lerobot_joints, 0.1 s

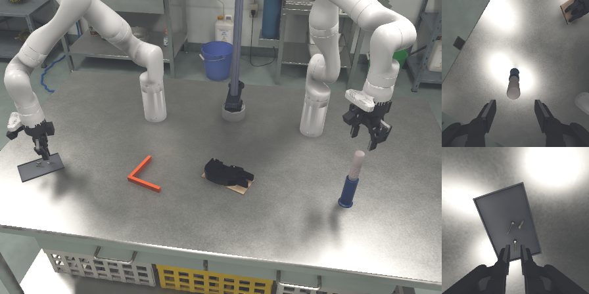R joints -23 42 27 101 -25 43 -5, 422 -634 59, 0 -1 -100, -92 -39 0, 17. L joints 31 22 65 98 -21 73 91, 445 432 273, 0 0 -100, -80 -60 0, 62. Camera 1390 157 978, -76 -12 -64, -15 99 0
{"right_j1.pos": -22.6, "right_j2.pos": 41.8, "right_j3.pos": 26.6, "right_j4.pos": 101.0, "right_j5.pos": -25.4, "right_j6.pos": 43.4, "right_j7.pos": -5.0, "right_grip.pos": 20, "left_j1.pos": 31.4, "left_j2.pos": 21.9, "left_j3.pos": 64.7, "left_j4.pos": 98.0, "left_j5.pos": -20.5, "left_j6.pos": 73.2, "left_j7.pos": 90.6, "left_grip.pos": 73}

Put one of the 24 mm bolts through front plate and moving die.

{"right_j1.pos": -23.7, "right_j2.pos": 43.8, "right_j3.pos": 25.2, "right_j4.pos": 101.2, "right_j5.pos": -26.3, "right_j6.pos": 40.9, "right_j7.pos": -3.5, "right_grip.pos": 20, "left_j1.pos": 31.4, "left_j2.pos": 21.9, "left_j3.pos": 64.7, "left_j4.pos": 98.0, "left_j5.pos": -20.5, "left_j6.pos": 73.2, "left_j7.pos": 90.6, "left_grip.pos": 73}
